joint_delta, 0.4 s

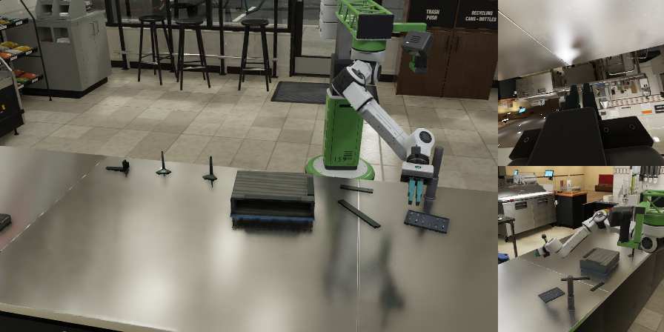R joints 27 101 -127 88 33 -56 -66, 1084 26 206, 81 -23 -53, 27 96 0, 11. Torso joints 371. Base. Camera 2353 -453 965, -89 -3 -45, -3 100 -1

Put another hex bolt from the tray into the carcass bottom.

R501500500501500500500500 B430423566
